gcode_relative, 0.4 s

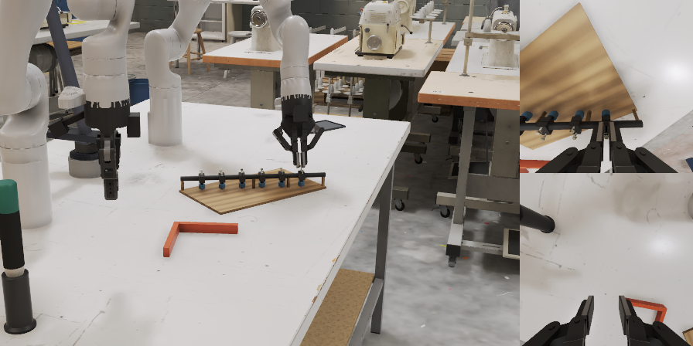R 349 -481 931, 0 -1 -100, -45 89 -1, 34. L 531 93 833, 19 -36 -91, 90 43 2, 6. Camera 946 -1486 1326, -30 90 -31, 95 32 1

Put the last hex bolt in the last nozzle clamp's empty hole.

T2 G91 G1 X-1.0 Y0.0 Z-2.0 A0.0 B0.0 C0.0 S5.4
